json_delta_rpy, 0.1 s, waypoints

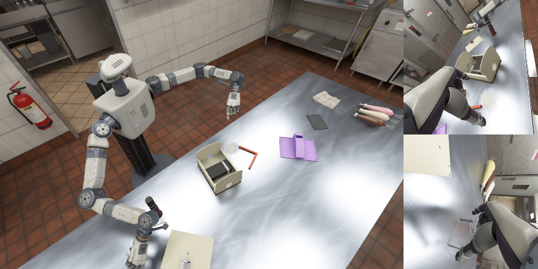R 520 -600 51, -49 -51 -71, 72 -69 0, 66, tips 15 -9 124, 15 102 125, 6 43 74, -10 40 66, -21 39 60. L 579 301 229, 4 -17 -98, -25 95 -17, 67, tips 15 9 124, 15 -103 125, 6 -43 74, -10 -40 66, -21 -39 60. Base. Camera 926 -538 1075, -37 55 -75, 86 50 -7

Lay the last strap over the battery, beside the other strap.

{"right": {"position": {"x": -2.6, "y": -2.3, "z": -3.0}, "rotation": {"roll": 0.0, "pitch": -0.1, "yaw": 0.1}, "grip": 0.68, "thumb": {"thumb_x": 0.0, "thumb_y": 0.0, "thumb_z": -0.2}, "index": {"index_x": 0.0, "index_y": 0.2, "index_z": 0.0}, "middle": {"middle_x": 0.0, "middle_y": 0.1, "middle_z": -0.4}, "ring": {"ring_x": -0.1, "ring_y": 0.6, "ring_z": -0.3}, "little": {"little_x": 0.1, "little_y": 0.0, "little_z": 0.1}}, "left": {"position": {"x": 0.0, "y": 0.2, "z": -0.2}, "grip": 0.70, "thumb": {"thumb_x": 0.0, "thumb_y": 0.2, "thumb_z": 0.5}, "index": {"index_x": 0.0, "index_y": -0.5, "index_z": 0.6}, "middle": {"middle_x": 0.0, "middle_y": 0.0, "middle_z": 0.1}, "ring": {"ring_x": -0.1, "ring_y": 0.0, "ring_z": -0.8}, "little": {"little_x": 0.2, "little_y": 0.0, "little_z": -0.3}}, "base": {"forward": 0.0, "left": -0.4, "turn_left": 0.0}}
